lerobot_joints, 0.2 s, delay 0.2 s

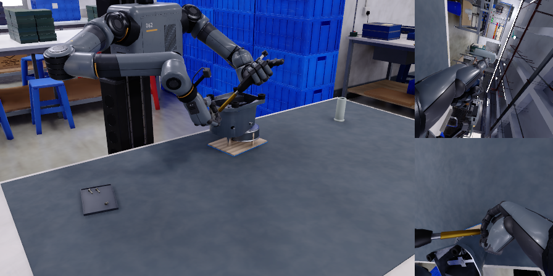R joints 27 74 -31 115 100 -61 107, 536 -178 201, -7 94 -32, 37 -27 -89, 0, tips 17 39 107, 24 52 109, 6 44 67, -13 41 60. L joints 47 26 -47 95 119 10 72, 647 -136 392, 10 -72 69, -88 27 40, 0, tips 69 -94 79, 24 -33 67, 6 -30 61, -12 -29 55. Torso joints 656. Base. Camera 1235 -1138 613, -56 73 -39, 79 61 0
{"right_j1.pos": 26.8, "right_j2.pos": 74.3, "right_j3.pos": -30.7, "right_j4.pos": 114.8, "right_j5.pos": 100.4, "right_j6.pos": -61.0, "right_j7.pos": 106.6, "right_grip.pos": 0, "right_thumb_x.pos": 16.9, "right_thumb_y.pos": 38.7, "right_thumb_z.pos": 107.5, "right_index_x.pos": 24.3, "right_index_y.pos": 51.6, "right_index_z.pos": 108.6, "right_middle_x.pos": 5.6, "right_middle_y.pos": 44.1, "right_middle_z.pos": 67.5, "right_ring_x.pos": -13.3, "right_ring_y.pos": 41.4, "right_ring_z.pos": 60.2, "left_j1.pos": 47.3, "left_j2.pos": 26.1, "left_j3.pos": -46.7, "left_j4.pos": 94.9, "left_j5.pos": 119.1, "left_j6.pos": 9.8, "left_j7.pos": 72.4, "left_grip.pos": 0, "left_thumb_x.pos": 68.9, "left_thumb_y.pos": -94.4, "left_thumb_z.pos": 79.0, "left_index_x.pos": 23.8, "left_index_y.pos": -32.8, "left_index_z.pos": 67.2, "left_middle_x.pos": 5.6, "left_middle_y.pos": -30.5, "left_middle_z.pos": 60.6, "left_ring_x.pos": -12.4, "left_ring_y.pos": -29.5, "left_ring_z.pos": 55.4, "t1.pos": 655.7, "forward.pos": 0.0, "left.pos": 0.0, "turn_left.pos": 0.0}

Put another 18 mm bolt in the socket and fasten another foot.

{"right_j1.pos": 33.0, "right_j2.pos": 65.1, "right_j3.pos": -30.8, "right_j4.pos": 98.0, "right_j5.pos": 114.8, "right_j6.pos": -77.7, "right_j7.pos": 90.6, "right_grip.pos": 0, "right_thumb_x.pos": 18.3, "right_thumb_y.pos": 40.9, "right_thumb_z.pos": 106.7, "right_index_x.pos": 24.4, "right_index_y.pos": 48.0, "right_index_z.pos": 106.4, "right_middle_x.pos": 5.6, "right_middle_y.pos": 44.1, "right_middle_z.pos": 67.4, "right_ring_x.pos": -13.2, "right_ring_y.pos": 40.9, "right_ring_z.pos": 60.5, "left_j1.pos": 47.1, "left_j2.pos": 25.9, "left_j3.pos": -46.5, "left_j4.pos": 94.9, "left_j5.pos": 118.7, "left_j6.pos": 9.8, "left_j7.pos": 72.4, "left_grip.pos": 0, "left_thumb_x.pos": 67.0, "left_thumb_y.pos": -95.0, "left_thumb_z.pos": 78.9, "left_index_x.pos": 23.8, "left_index_y.pos": -35.1, "left_index_z.pos": 63.0, "left_middle_x.pos": 5.6, "left_middle_y.pos": -33.5, "left_middle_z.pos": 58.3, "left_ring_x.pos": -12.4, "left_ring_y.pos": -30.9, "left_ring_z.pos": 52.5, "t1.pos": 655.8, "forward.pos": 0.0, "left.pos": 0.0, "turn_left.pos": 0.0}
